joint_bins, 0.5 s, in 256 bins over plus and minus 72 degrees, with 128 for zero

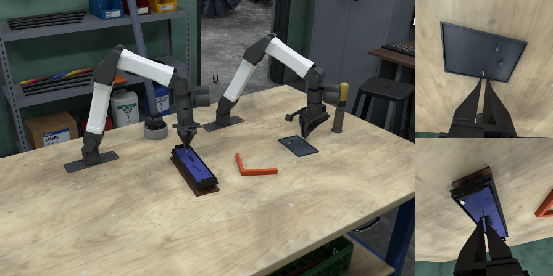R joints 57 16 96 62 111 75, 270 -9 76, 35 -10 -93, 32 95 2, 6. L joints -31 25 92 59 95 50, 382 475 37, 1 11 -99, -99 14 1, 10. Camera 1457 -687 853, -74 48 -48, 54 84 0

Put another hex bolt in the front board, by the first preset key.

128 126 135 120 127 127 0 128 128 128 128 128 128 36
